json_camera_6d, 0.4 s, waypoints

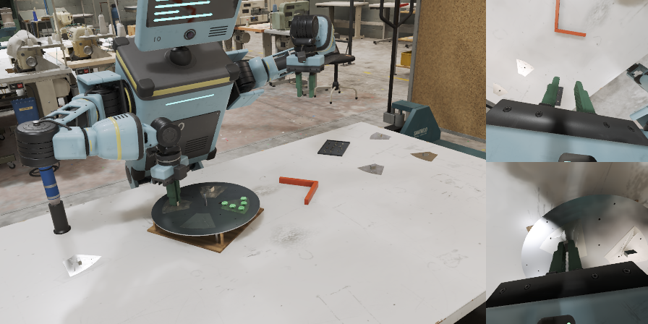R -196 110 1247, 6 92 40, 50 -37 78, 7. L 204 -224 1412, 7 92 39, -88 -13 45, 30. Base. Camera 645, -6 -92 -39
{"right": {"position": [-0.196, 0.110, 1.247], "rotation": [-0.863, -0.149, 0.483, 0.501, -0.373, 0.781], "gripper": 0.007}, "left": {"position": [0.204, -0.224, 1.412], "rotation": [-0.467, 0.375, -0.801, -0.882, -0.129, 0.454], "gripper": 0.030}, "base": [0.000, 0.000, 0.000]}

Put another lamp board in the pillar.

{"right": {"position": [-0.198, 0.111, 1.246], "rotation": [-0.863, -0.149, 0.483, 0.501, -0.373, 0.781], "gripper": 0.000}, "left": {"position": [0.204, -0.224, 1.412], "rotation": [-0.468, 0.375, -0.800, -0.881, -0.130, 0.454], "gripper": 0.030}, "base": [0.000, 0.000, 0.000]}
